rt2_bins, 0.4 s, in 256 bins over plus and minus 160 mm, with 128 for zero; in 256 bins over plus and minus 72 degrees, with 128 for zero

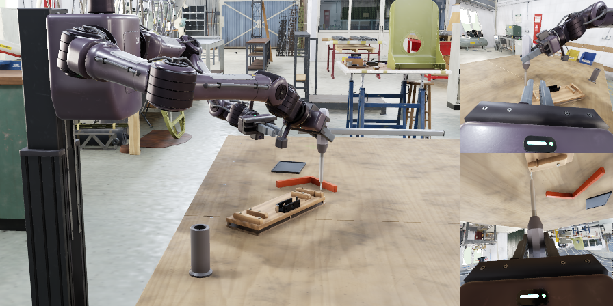R 653 12 955, 55 64 -54, -76 65 0, 29. L 519 115 944, 58 -81 -10, -81 -59 0, 13. Base. Camera 556 -1563 1265, -10 97 -22, 99 10 0

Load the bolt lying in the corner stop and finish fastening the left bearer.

0 128 129 125 128 128 128 255 128 128 128 128 128 128 226 128 128 128
